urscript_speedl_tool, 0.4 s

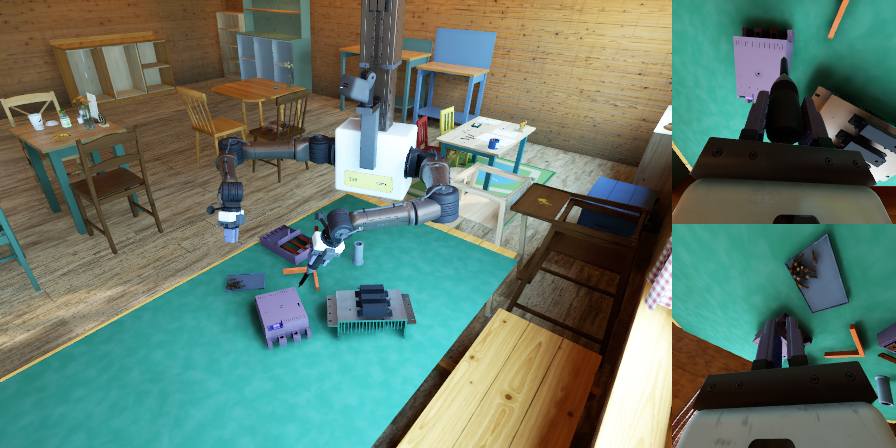R -382 821 1224, -6 93 -37, 28 37 89, 10. L -56 778 1045, -41 89 22, 90 35 27, 37. Base. Camera 1024, 0 53 85, 100 0 0

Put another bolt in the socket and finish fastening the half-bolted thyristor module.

speedl(in_tool([0.018, -0.001, 0.010, -0.15, 0.08, 1.28]), a=5) # right
rq_move(229) # right
speedl(in_tool([-0.050, 0.041, -0.074, -0.21, -0.17, 0.13]), a=5) # left
rq_move(254) # left
set_base([0.000, 0.000, 0.000])
